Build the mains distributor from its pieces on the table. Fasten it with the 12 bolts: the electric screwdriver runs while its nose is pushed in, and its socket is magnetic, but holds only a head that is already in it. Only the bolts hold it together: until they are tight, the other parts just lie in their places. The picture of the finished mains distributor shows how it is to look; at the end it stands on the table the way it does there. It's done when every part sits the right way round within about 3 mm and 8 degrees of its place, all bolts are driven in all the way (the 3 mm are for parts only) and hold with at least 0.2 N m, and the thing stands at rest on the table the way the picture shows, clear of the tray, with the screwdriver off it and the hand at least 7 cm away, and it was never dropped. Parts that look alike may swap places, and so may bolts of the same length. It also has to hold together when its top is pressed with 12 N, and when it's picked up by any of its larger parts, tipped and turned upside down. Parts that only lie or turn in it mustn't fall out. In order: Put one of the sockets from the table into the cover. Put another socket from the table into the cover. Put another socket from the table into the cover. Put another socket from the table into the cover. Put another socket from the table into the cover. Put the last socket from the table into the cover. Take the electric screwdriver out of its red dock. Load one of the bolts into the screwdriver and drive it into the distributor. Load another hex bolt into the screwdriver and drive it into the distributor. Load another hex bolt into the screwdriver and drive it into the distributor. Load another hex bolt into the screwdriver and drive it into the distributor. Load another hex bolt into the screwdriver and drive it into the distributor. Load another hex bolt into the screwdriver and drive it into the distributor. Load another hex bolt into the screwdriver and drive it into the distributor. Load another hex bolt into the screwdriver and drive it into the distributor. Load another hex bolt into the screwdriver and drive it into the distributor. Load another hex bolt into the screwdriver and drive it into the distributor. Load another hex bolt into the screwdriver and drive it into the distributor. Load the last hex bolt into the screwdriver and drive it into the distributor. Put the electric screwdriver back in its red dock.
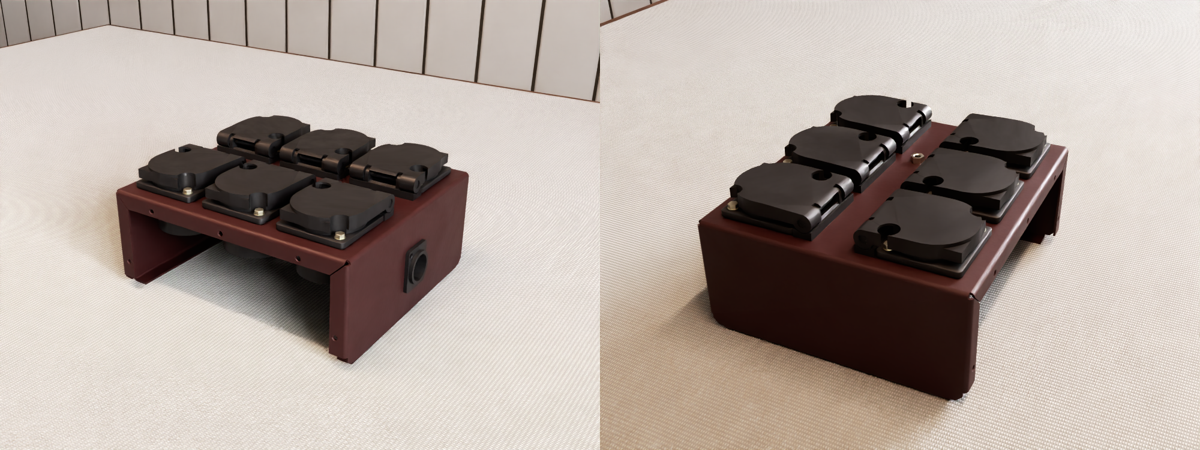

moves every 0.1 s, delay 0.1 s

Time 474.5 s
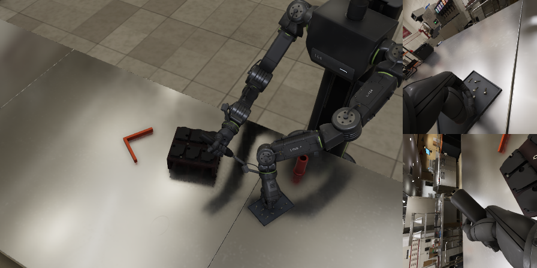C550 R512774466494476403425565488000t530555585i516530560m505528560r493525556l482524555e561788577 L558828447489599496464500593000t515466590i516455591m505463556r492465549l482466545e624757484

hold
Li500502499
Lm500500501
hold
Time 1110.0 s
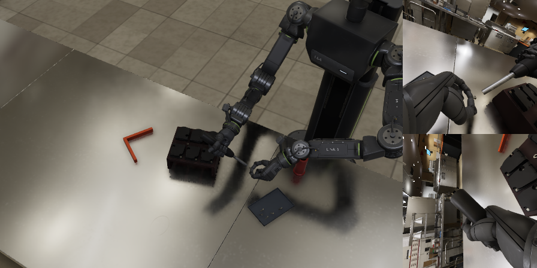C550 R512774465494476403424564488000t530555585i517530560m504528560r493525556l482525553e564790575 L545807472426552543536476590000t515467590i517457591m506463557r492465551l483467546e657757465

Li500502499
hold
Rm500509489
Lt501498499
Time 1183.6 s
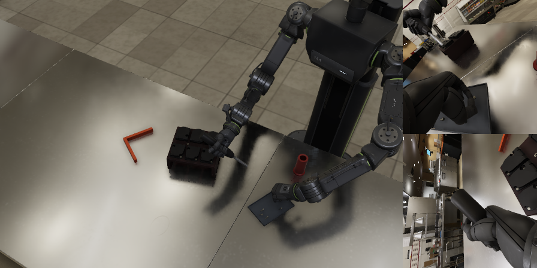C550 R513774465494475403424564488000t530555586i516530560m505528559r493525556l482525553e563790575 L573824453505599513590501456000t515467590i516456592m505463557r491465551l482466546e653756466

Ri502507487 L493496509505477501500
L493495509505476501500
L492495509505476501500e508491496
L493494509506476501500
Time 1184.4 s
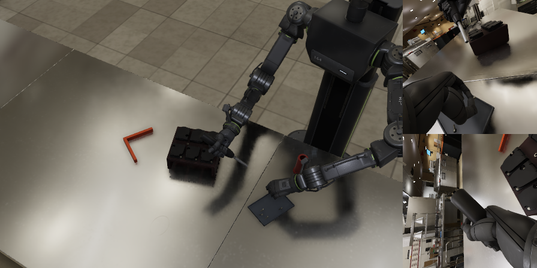C550 R512774465494475403424564488000t531555586i517530560m505528559r493525556l482525553e563790575 L567821458493597525599505509000t515467590i516456592m505463557r491465551l482466546e660750463

L494495509508477503500
Rm500509488 L494495508509477503500e488477500
Rr498512486 L494496509510478503500e494490500
L495497510511479503500e505510500
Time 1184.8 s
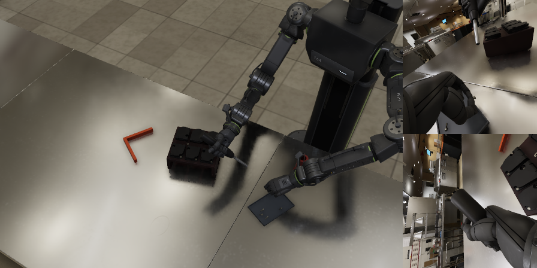C550 R512774465494475403424564488000t531555586i517530560m505528559r493525556l482525553e563790575 L565820461483594530593505536000t515467590i516456592m505463557r491465551l482466546e658742462

Ri501507487 L495498510511479504500
L495496507512478505500
Rr499512487 L496496506512478506500
Rm500509489 L496496506513479506500
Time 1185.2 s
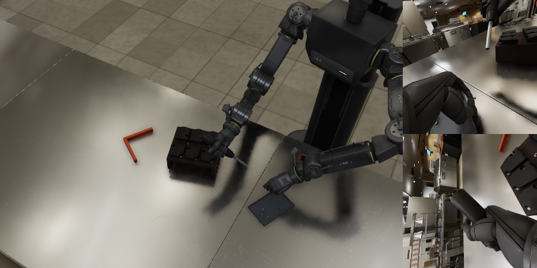C550 R512774465494475403424564488000t531555586i517530560m505528559r492525556l482525553e563791575 L562819464472589537582502557000t515467590i516456592m505463557r491465551l482466546e661747462

L496497506513480507500
L496497506514481508500
L496498507514481508500
L496498507514481509500
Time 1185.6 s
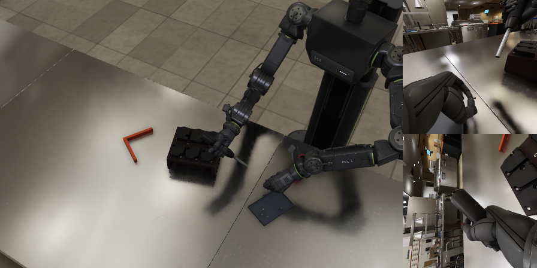C550 R513774465494475403424564488000t531555586i517530560m505528559r493525556l482525553e563791575 L560818466457580541566497575000t515467590i516456592m505463557r491465551l482466546e666757464

L496498507514481509500
L496498507514482509500
L497498507513483508500
L497499507513484508500
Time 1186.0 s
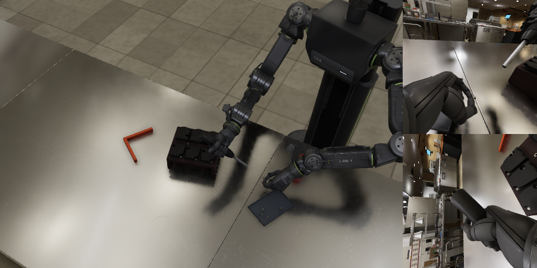C550 R513774465494475403424564488000t531555586i517530560m505528559r493525556l482525553e563791575 L558817468440568542549490586000t515467590i516456592m505463557r491465551l482466546e669767467

L498499506510486507500
L498499505508489505500
L499499504505493503500
hold
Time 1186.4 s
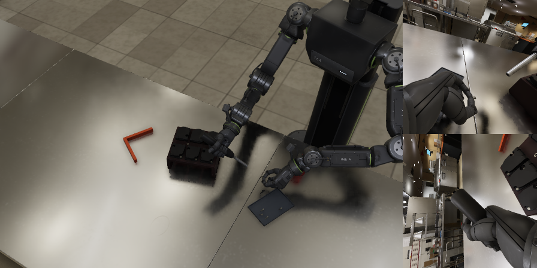C550 R513774465494475403424564488000t531555586i517530560m505528559r493525556l482525553e563791575 L557817469429558540536481591000t515467590i516456592m505463557r491465551l482466546e671774471

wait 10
Rt497504497
hold
hold
hold
Rr498512488
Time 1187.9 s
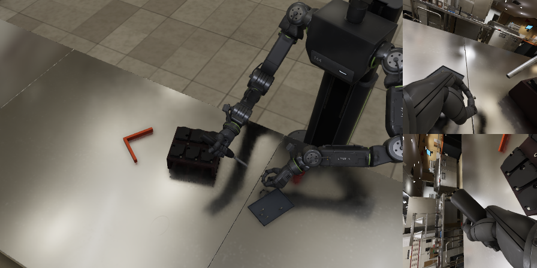C550 R513774465494475403424564488000t530555585i516530560m505528559r492525556l482525553e563791575 L557816470427556539533479592000t515467590i516456592m505463557r491465551l482466546e671776472

hold
Rm499509490
hold
hold
Rt499504498r499512487
Rm500509489
hold
Rt498504498
hold
hold
hold
Rm500509489
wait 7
Rt499504498
hold
hold
hold
hold
hold
Ri501507486
hold
hold
Rt498505497
hold
Lt500499500
hold
R500499501502501499500 L498496502
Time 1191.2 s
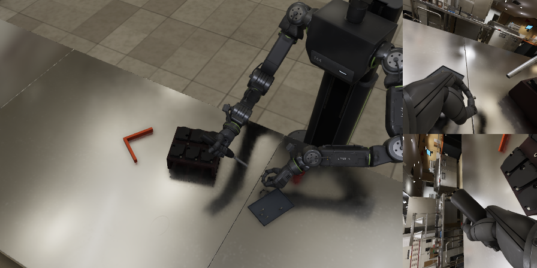C550 R513774465494475403424564488000t530555586i516530560m505528560r493525556l482525553e563791575 L557816470427556539533479592000t515467590i516457592m505463557r491465551l482466546e671776472

R499500502504503499500 L491491503501499501500e490496500
R498500502507506498500 L484484504501498502500
R497502502510508498500 L477479505502497503500
R497503501511509498500m501509488 L475477506
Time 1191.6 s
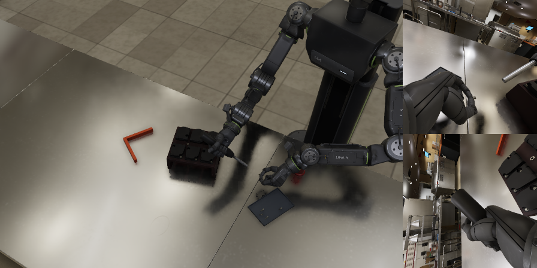C550 R512774465490480403425566494000t530555586i516530560m504528560r493525556l482525553e564790574 L553814470426555539532479592000t515467590i516457592m505463557r491465551l482466546e669775472

R497502501510508498500 L477479505501498502500
R498501501508507499500 L483485504
Rm500509489r499512486 L490490504
hold
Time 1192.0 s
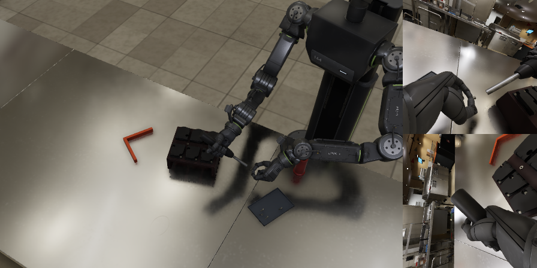C550 R510776465481490402426567508000t530555586i516530560m505528559r493525556l482525553e566789571 L546807471424553538531478593000t515467590i516457592m505463557r491465551l482466546e662774473

L499497502
R501498501500500499500l500510483 L500498501
Rm499509489
hold
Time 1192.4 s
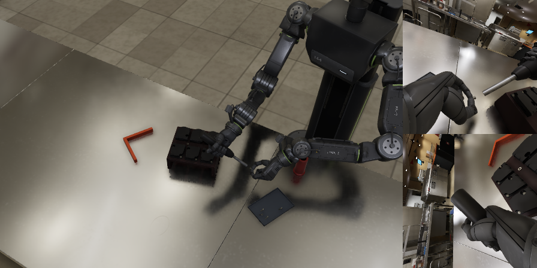C550 R510776465480491402426567509000t530555586i516530560m505528559r493525556l482525553e566788570 L545807472424553538531478593000t515467590i516457592m505463557r491465551l482466546e661774473

hold
hold
Rr498512487l499510484
hold
hold
hold
hold
hold
Ri501507487
hold
Rr499512487
Rm500509489
hold
hold
hold
hold
hold
hold
Ri502507487
hold
hold
hold
hold
Rr498512488
hold
hold
hold
hold
hold
Rr499512487
hold
Ri501507487m500509490
hold
hold
hold
hold
hold
hold
hold
hold
hold
Rl500510485
hold
Rm499509489
hold
hold
hold
Rl499510484
Rm500509489
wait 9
Rt498504496
hold
Rt498504497
L500498501
L498496502500501500500
L496494503500502500500
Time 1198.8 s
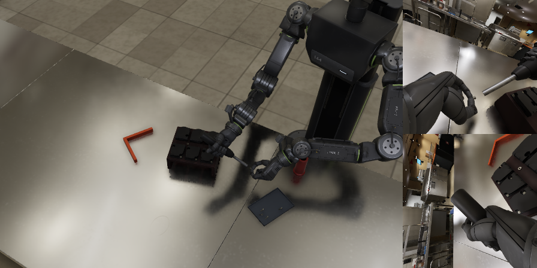C550 R510776465480491402426567509000t530555584i516530560m504528560r493525556l482525553e566788570 L545806472424553538531478593000t515467590i516457592m505463557r491465551l482466546e661774473

Rt498503499 L496494504
L496494503
L497495503
L498496502
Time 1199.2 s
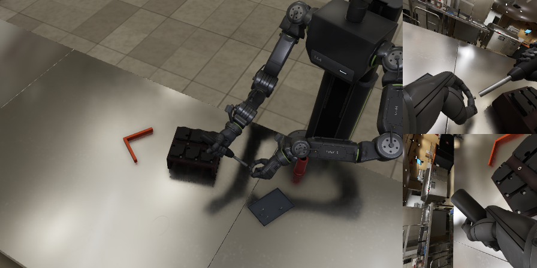C550 R510776465480491402426567509000t530555585i516530560m504528560r493525556l482525553e566788570 L544805472424553539532478592000t515467590i516457592m505463557r491465551l482466546e660773472

hold
L500498501
L500498501
hold
hold
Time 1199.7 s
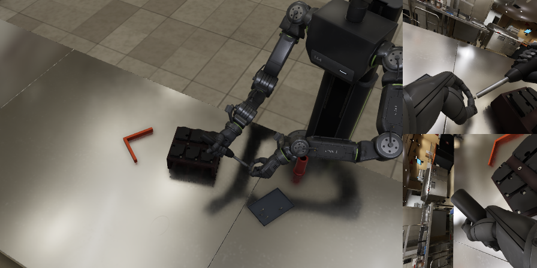C550 R510776465480491402426567509000t530555585i516530560m504528560r493525556l482525553e566788570 L543804473424553539532478592000t515467590i516457592m505463557r491465551l482466546e659773472

Rm500509488
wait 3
Lt499498500
hold
Rm500509489
hold
Lt500499499
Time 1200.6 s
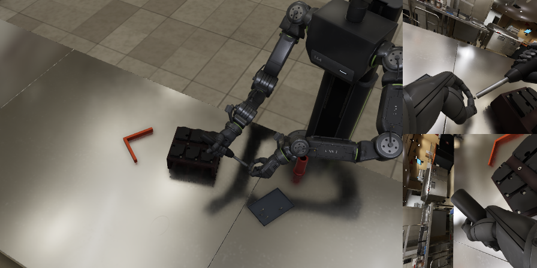C550 R510776465480491402426567509000t530555585i516530560m505528559r493525556l482525553e566788570 L543804473424553539532478592000t514466590i516456592m505463557r491465551l482466546e659773472

hold
hold
hold
Rt499504498r498512486 Li501503498
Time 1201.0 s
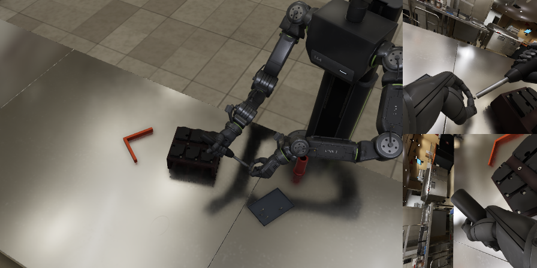C550 R510776465480491402426567509000t530555585i516530560m505528559r493525556l482525553e566788570 L543804473424553539532478592000t514467590i516456592m505463557r491465551l482466546e659773472

Rl499510485
hold
hold
hold
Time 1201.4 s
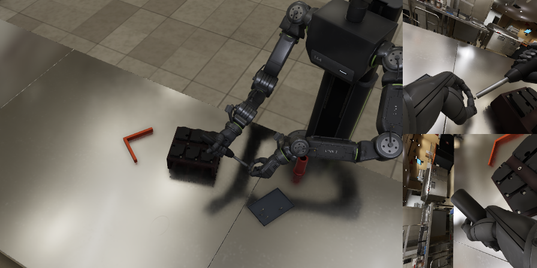C550 R510776465480491402426567509000t530555585i516530560m505528559r492525556l482525553e566788570 L543804473424553539532478592000t514467590i516457592m505463557r491465551l482466546e659773472

hold
hold
Rr499512487
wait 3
Ri501508487
Lt501498500
Rl499510484
hold
Lt500499500
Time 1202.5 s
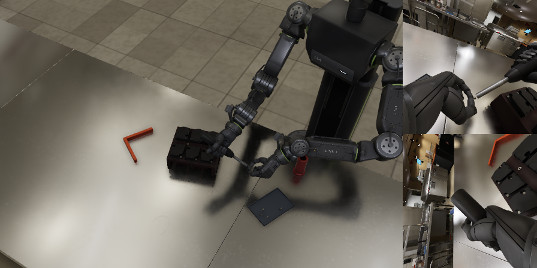C550 R510776465480491402426567509000t530555585i516530560m505528559r493525556l482525553e566788570 L543804473424553539532478592000t515467590i516456592m505463557r491465551l482466546e659773472

hold
hold
L500499501
L499499501
Rt498504498
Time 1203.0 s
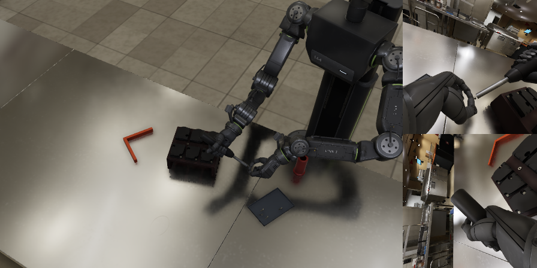C550 R510776465480491402426567509000t530555585i516530560m505528559r493525556l482525553e566788570 L543804472424553539532478592000t515467591i516457592m505463557r491465551l482466546e659773472

L499498501
L499498501
L499498501
Rt498505497 L499498502
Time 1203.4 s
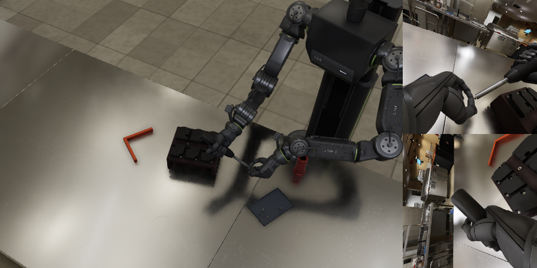C550 R510776465480491402426567509000t530555586i516530560m505528559r493525556l482525553e566788570 L542804472424553539532478592000t515467591i516457592m505463557r491465551l482466546e659773472

L499498502t501498499
hold
hold
hold
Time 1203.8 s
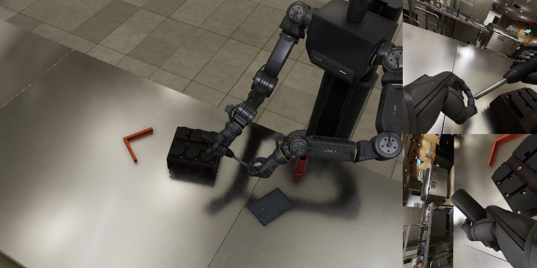C550 R510776465480491402426567509000t530555586i516530560m505528559r493525556l482525553e566788570 L542804473424553539532478592000t515467591i516456592m505463557r491465551l482466546e658773472

Rm499509489
Lt500498499
hold
hold
hold
Ri502507487
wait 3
Rm500509490
hold
hold
Rr498512488
hold
Rm500509489
hold
hold
Rr499512487l500510484
hold
hold
Lt501498499
hold
hold
Rt498504497
Li500502499
Rl499510484
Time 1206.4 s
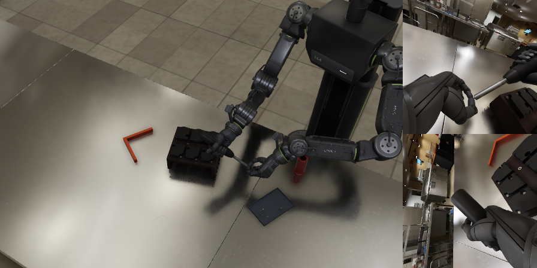C550 R510776465480491402426567509000t530555585i517530560m505529560r493525556l482525553e566788570 L542803473424553539532478592000t515467591i516457591m505463557r491465551l482466546e658773472

hold
hold
Ri501508487
Rt499504498
hold
hold
hold
hold
Rt498504498
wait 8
Rm500509488r499512486
hold
hold
hold
Lt500497499
hold
Rr498512487
Rm500509489 Lt500498499
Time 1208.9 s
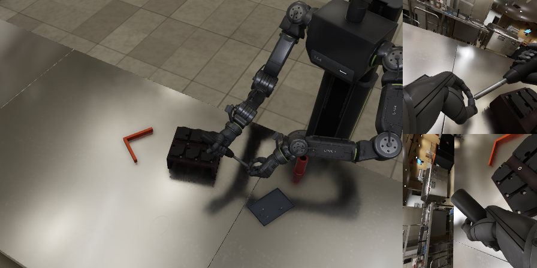C550 R510776465480491402426567509000t530555586i516530560m504528559r493525556l482525553e566788570 L542803473424553539532478592000t515467591i516456592m505463557r491465551l482466546e658773472

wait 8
Rr499512487
hold
Rm499509489
hold
hold
hold
Rt498505497
Rm500509489
Lt500497498
hold
hold
Lt500498499
hold
L500499501
Lt500499499i500501499
Lt500501500i500499500
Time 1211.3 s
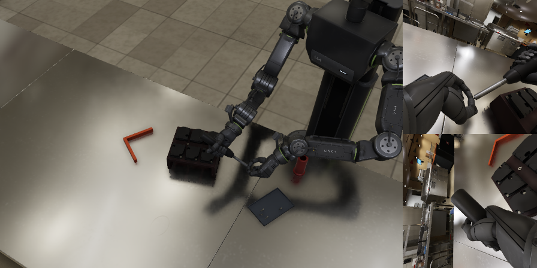C550 R510776465480491402426567509000t530555585i516530560m504528559r493525556l482525553e566788570 L542803473424553539532478592000t515467591i516456592m505463557r491465551l482466546e658773472

hold
Ri502507487 Lt500502500i500498500
Lt500503500i500497500
Lt500504500i499495500
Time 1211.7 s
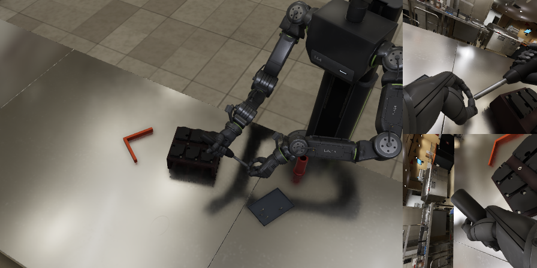C550 R510776465480491402426567509000t530555585i517530560m504528559r493525556l482525553e566788570 L542803473424553539532478592000t515468590i516455592m505463557r491465551l482466546e658772473

Lt500502500i499495500m500500503r500500502l500500501
Lm500500504l500500502
Lm500501503l500500502
Rt499504498 Lm500500502r500500502
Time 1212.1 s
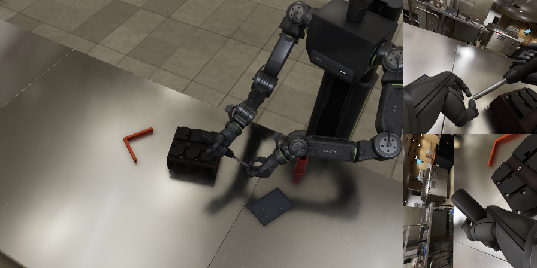C550 R510776465480491402426567509000t530555585i517530560m504528559r493525556l482525553e566788570 L542803473424553539532478592002t515471590i515450591m505463560r491466552l482467547e658772473

Ll500500501
L502500501m500500501r500500502l500500501
R497495502 L502501501m500500501l500500501
R492491504501499501500 Ll500500501
R492487509501499506500 Lr500501501
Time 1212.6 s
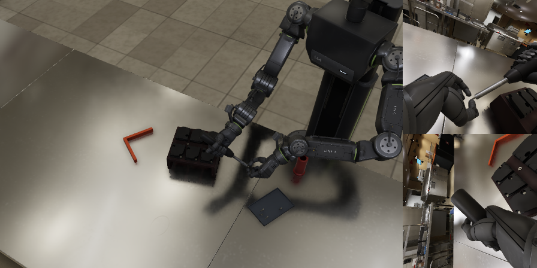C550 R510775465480491402426567509000t531555586i517530560m505528559r493525556l482525553e566788570 L542804472424553539532478592002t515471590i515449592m505464562r491466555l482467549e658773473

R496487515501497512500
R502487521501496517500 L501499501501502500500l500501501
R506488524502495520500e490511529 L501499501503504499500
R507487526502495521500i501507487 L501500500506506499500
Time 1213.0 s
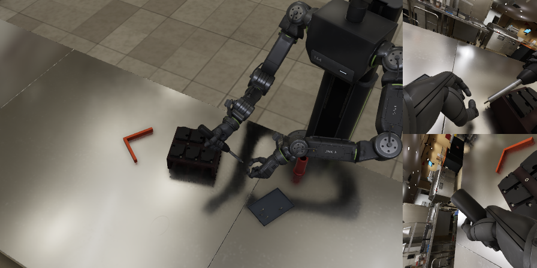C550 R509771470485490402418556507000t531555586i517530560m505528559r493525556l482525553e563789574 L542804473425552540533478592002t515471590i515449592m505464562r491467556l482467550e658773473

R507487526502495521500 L500500500509507499500e496482491
R507487526501495522500 L500500500509507499500
R507487526501495522500t498504497m500509490r498512488 L500498500507506499500
R507486526501495522500e487503533 L501498500505504499500
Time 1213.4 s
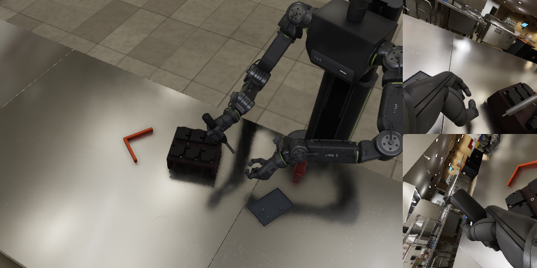C550 R511767478493489401406534503000t531555586i517530560m505528559r493525556l482525553e560793584 L542804473429549550540469586002t515471590i515449592m505464562r491467556l482468550e658768470

R506486526502495522500
R506485526502494522500
R506486526502494522500t498504498
R506488524501495521500
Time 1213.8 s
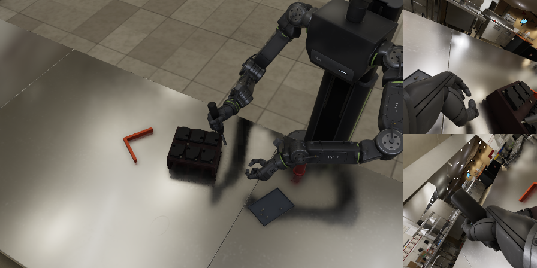C550 R513763487501490400400510498000t531555585i517530560m505529560r492525556l482525553e556794595 L542804473431548554542466584002t515471590i515449592m505464562r491467556l482468550e657765469

R506491522501495519500
R505498516501496514500r499512487
R503506511501498509500m500509489
R502509505
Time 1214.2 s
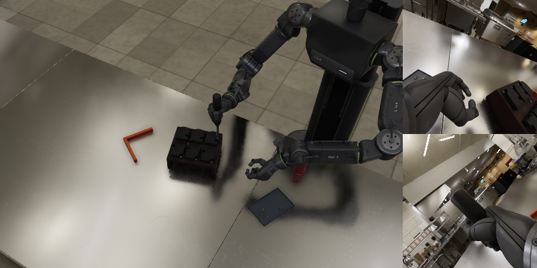C550 R515761493508493401401489493000t530555585i517530560m505529559r492525556l482525553e553793605 L542804473431548554542466584002t515471590i515449592m505464562r491467556l482468550e657765469

R502507502500500502500
R502504501
hold
R501500501
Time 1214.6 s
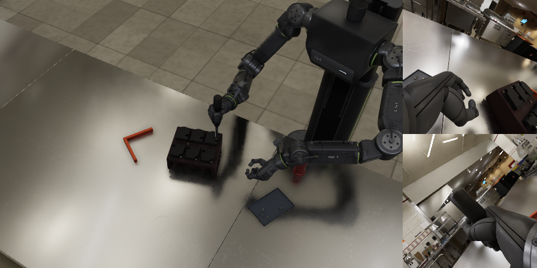C550 R515764494508493401401487493000t530555585i517530560m505529559r493525556l482525553e556795606 L542804473431548554542466584002t515471590i515449592m505464562r491467556l482468550e657765469

R501500501
hold
hold
hold
hold
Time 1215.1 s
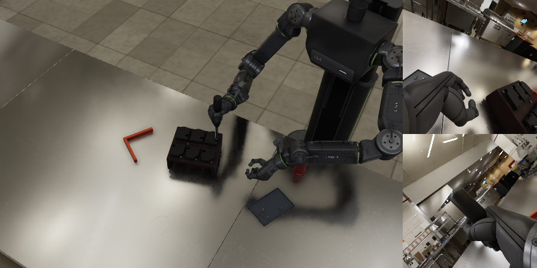C550 R515764494508492401401487493000t530555585i517530560m505529559r493525556l482525553e556796606 L542804473431548554542466584002t515471590i515449592m505464562r491467556l482468550e657765469

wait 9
Rt497503498
hold
hold
hold
hold
hold
hold
Rt499504498
hold
hold
hold
hold
Rr498512486
hold
hold
hold
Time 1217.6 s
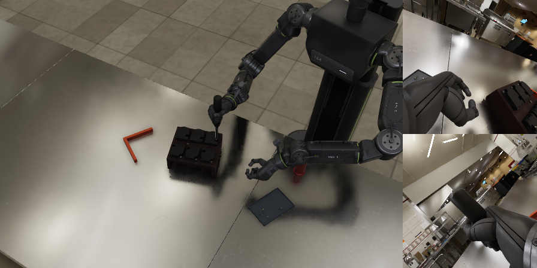C550 R515764494508492401401487493000t530555585i517530560m505529559r492525556l482525553e556796606 L542804473431548554542466584002t515471590i515449592m505464562r491467556l482468550e657765469

Rr499512487
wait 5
Rm499509488l498509483
hold
hold
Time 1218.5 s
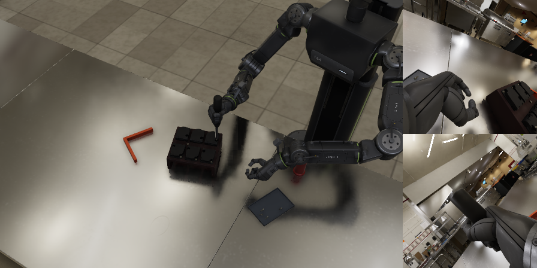C550 R515764494508492401401487493000t530555585i516530560m504528559r493525556l481524553e556796606 L542804473431548554542466584002t515471590i515449592m505464562r491467556l482468550e657765469

Ri501508487l499510484
Rm500509489
Rt498505497
hold
Rl500510484
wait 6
Rt499504498
hold
hold
hold
hold
hold
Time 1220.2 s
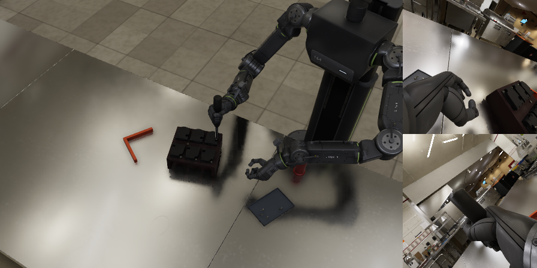C550 R515764494508492401401487493000t530555586i516530559m504528559r493525556l482524553e556796606 L542804473431548554542466584002t515471590i515449592m505464562r491467556l482468550e657765469

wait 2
R501502501
R500506502
R500509502t498504497m500509490
R501509501
hold
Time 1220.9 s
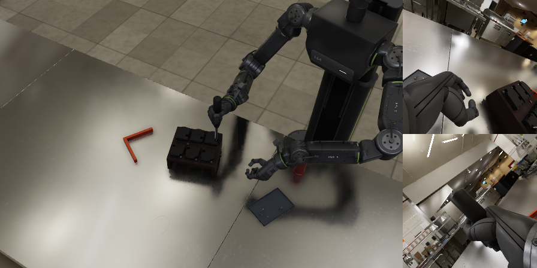C550 R515766494508493401401487493000t530555586i516530560m504528559r493525556l482524553e557796607 L542804473431548554542466584002t515471590i515449592m505464562r491467556l482468550e657765469

R501503500
R501501501r499512488
Rt498504498
R502500501
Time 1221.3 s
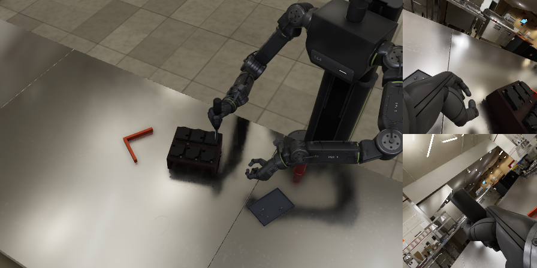C550 R515768494508492401401487493000t530555585i516530560m505528559r493525556l482524553e559797606 L542804473431548554542466584002t515471590i515449592m505464562r491467556l482468550e657765469

R502500501i502507487
R501501501
R501501501
Rl500510485
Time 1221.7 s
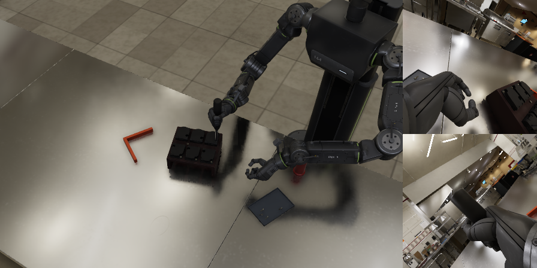C550 R515768494508492401401487493000t530555585i517530560m505528559r493525556l482524553e559798606 L542804473431548554542466584002t515471590i515449592m505464562r491467556l482468550e657765469

Rt498504498
hold
hold
Rm500509489
hold
hold
Rr498512487
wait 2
R501500500
R501502501
R501503501r499512487e499500500
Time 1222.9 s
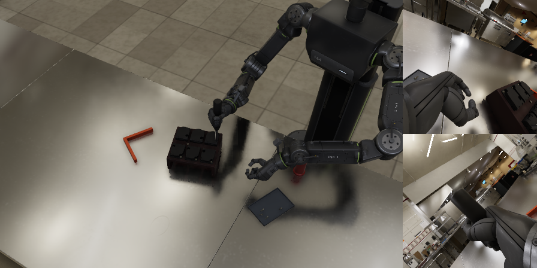C550 R515769494508493401401487493000t530555586i517530560m505529559r492525556l482525553e559798606 L542804473431548554542466584002t515471590i515449592m505464562r491467556l482468550e657765469

R501503501i501507487l499510485
R501502500
R501502500t499504498
R500503499
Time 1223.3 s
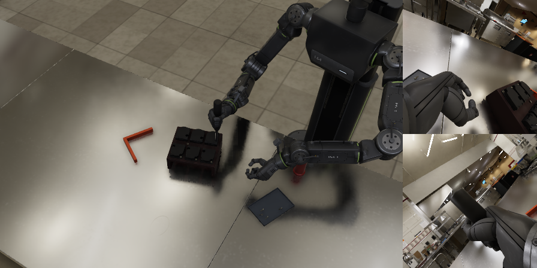C550 R515770494508493401401487493000t530555586i517530560m505529559r493525556l482525553e559798606 L542804473431548554542466584002t515471590i515449592m505464562r491467556l482468550e657766469

R500504500
hold
hold
hold
